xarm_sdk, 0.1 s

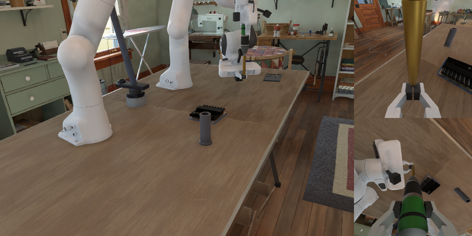R 492 198 1096, 1 0 -100, 55 -83 1, 35. L 486 206 891, 56 -79 -24, -82 -57 0, 2. Camera 875 -1063 1251, -47 79 -39, 87 49 -6
right.set_servo_cartesian([491.7, 197.8, 1096.2, 179.7, -0.4, 33.6])
right.set_gripper_position(370)
left.set_servo_cartesian([485.8, 206.3, 891.3, 179.6, -75.9, -54.6])
left.set_gripper_position(22)

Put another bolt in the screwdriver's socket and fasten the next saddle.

right.set_servo_cartesian([491.9, 197.9, 1096.2, 179.9, 0.0, 24.8])
right.set_gripper_position(267)
left.set_servo_cartesian([485.9, 206.4, 891.5, 179.3, -75.9, -54.2])
left.set_gripper_position(0)
